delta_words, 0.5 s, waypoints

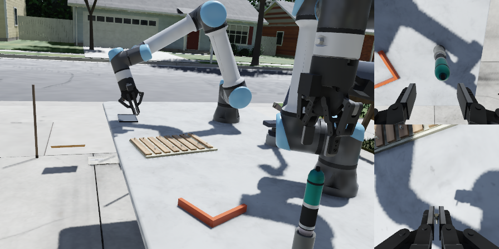R -217 352 1474, 39 89 -23, -90 32 -31, 6. L 257 165 564, 0 100 0, 31 0 -95, 56. Camera 443, 2 26 96, 100 -7 0

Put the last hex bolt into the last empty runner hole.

R right 39 up 6 near 163 tipnear 25 ccw 19 tipright 11 close 5 L right 0
